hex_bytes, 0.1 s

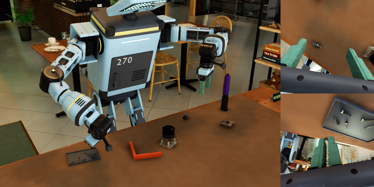R -218 803 1252, -25 77 58, -64 32 -70, 6. L 334 646 1522, 0 100 0, -48 0 -88, 80. Camera 870, 0 40 91, 100 1 0

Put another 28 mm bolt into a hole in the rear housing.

8AB7177C982789A6EDF7180080080080080080044C
